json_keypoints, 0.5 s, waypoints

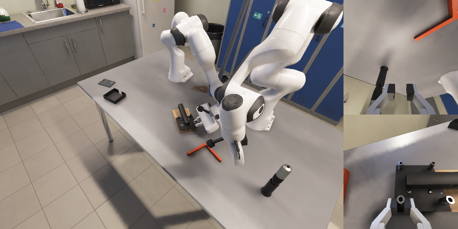R 388 132 55, 74 -45 -50, -53 -85 0, 11. L 501 420 189, -19 19 -96, -71 -71 0, 19. Camera 1023 556 841, -51 -51 -69, -72 69 2
{"right": {"points": [299.8, 186.8, 115.3, 396.3, 145.4, 55.2, 380.1, 119.3, 55.1]}, "left": {"points": [523.8, 397.5, 304.8, 487.7, 406.2, 189.1, 515.2, 433.5, 189.1]}}

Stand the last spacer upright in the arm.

{"right": {"points": [299.8, 186.7, 113.2, 393.5, 140.7, 53.0, 383.0, 123.7, 53.0]}, "left": {"points": [524.1, 397.4, 304.8, 487.8, 406.1, 189.1, 515.3, 433.5, 189.1]}}
